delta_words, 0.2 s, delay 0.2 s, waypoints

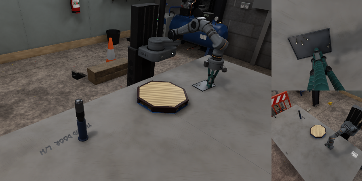R 542 698 1251, -1 100 1, 42 0 91, 8. Base. Camera 715, 2 52 85, 100 -4 0

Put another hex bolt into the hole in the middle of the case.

R right 2 up 3 near 2 tipaway 0 open 1 B500499500
